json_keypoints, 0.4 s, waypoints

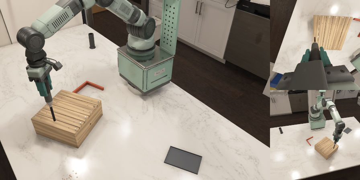R 579 84 303, 0 1 -100, -73 -69 0, 34. Camera 762 914 913, -48 -62 -62, -79 61 0
{"arm": {"points": [579.4, 82.4, 422.6, 598.6, 102.3, 302.7, 559.1, 65.1, 302.5]}}

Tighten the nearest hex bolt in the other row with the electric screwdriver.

{"arm": {"points": [531.7, 151.8, 422.6, 537.9, 159.0, 302.5, 523.2, 145.4, 302.6]}}
